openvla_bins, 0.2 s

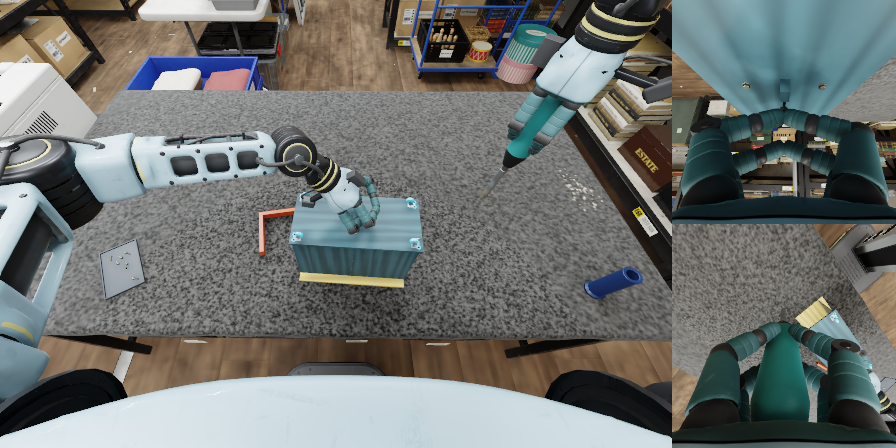R 293 -133 409, 0 52 86, -71 60 -36, 7, tips 21 -11 128, 19 12 129, -19 7 128, -19 -10 128. L 77 -21 561, 67 43 61, 7 -85 53, 0, tips 19 6 109, 19 -6 109, -19 -5 109, -19 6 109. Base. Head 0 58. Camera 1438, 0 -53 -85

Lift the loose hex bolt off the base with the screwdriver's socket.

128 128 128 128 128 128 0 128 128 128 128 128 128 128 128 128 128 128 128 128 129 129 128 128 128 0 128 128 128 128 128 128 128 128 128 128 128 128 128 128 128 128 128
